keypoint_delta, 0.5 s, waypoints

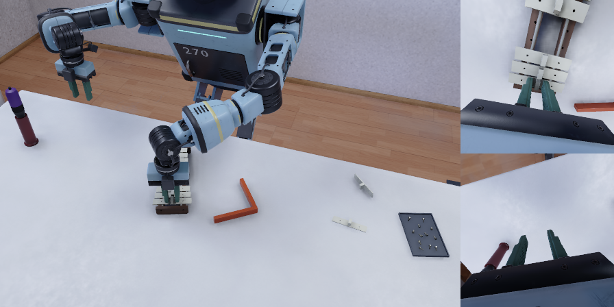R -486 792 1178, 0 100 0, 94 0 -33, 40. L -169 921 841, 0 100 0, 100 0 4, 20. Base. Camera 965, 0 67 75, 100 0 0

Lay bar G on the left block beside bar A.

L502482500505501500495501499 B500499500
